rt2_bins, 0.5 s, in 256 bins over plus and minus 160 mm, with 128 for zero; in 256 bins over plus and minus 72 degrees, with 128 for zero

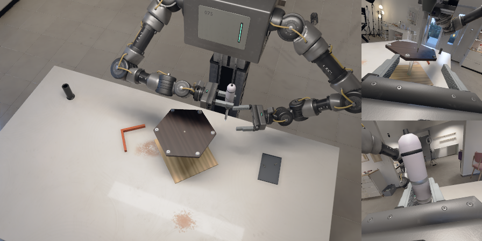R 357 134 392, -9 100 0, 100 9 1, 34. L 321 165 237, 43 -90 1, -90 -43 1, 100. Base. Camera 1138 277 1402, -50 -24 -83, -40 92 -3

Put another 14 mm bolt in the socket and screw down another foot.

0 166 64 146 128 128 128 255 151 86 140 135 129 121 22 128 128 128
